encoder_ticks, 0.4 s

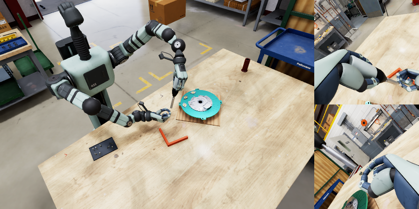R joints 94 -9 34 76 -48 51 21, 571 195 156, 22 96 16, 98 -22 -1, 0, tips 15 34 90, 17 45 91, 5 38 53, -8 36 47. L joints 140 39 52 74 48 -38 -53, 589 227 327, -6 -27 -96, -94 33 -3, 27, tips 13 -19 104, 20 -58 105, 5 -58 105, -8 -36 47. Torso joints 631. Base. Camera 1116 -308 983, -55 42 -72, 66 75 -7
3113,1946,2432,2909,1504,2629,2292,0,15,34,90,17,45,91,5,38,53,-8,36,47,3642,2493,2643,2893,2595,1616,1447,27,13,-19,104,20,-58,105,5,-58,105,-8,-36,47,631,0,0,2048

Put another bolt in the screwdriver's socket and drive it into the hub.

3113,1946,2432,2910,1504,2629,2292,0,17,44,85,17,35,84,5,38,53,-8,36,47,3641,2509,2648,2919,2594,1634,1462,12,15,-48,94,19,-45,101,4,-43,99,-8,-36,47,631,0,0,2048
